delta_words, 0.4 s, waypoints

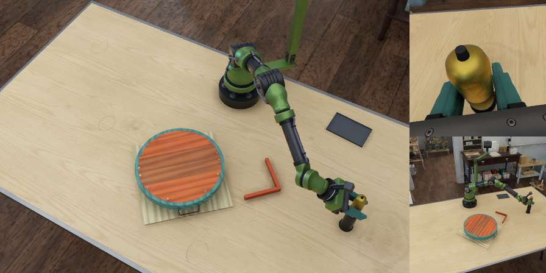R 480 1338 638, 83 50 -22, -26 0 -97, 40. Camera 1468, 0 83 56, 100 1 0

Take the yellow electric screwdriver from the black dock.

R left 1 up 45 tipaway 0 close 40
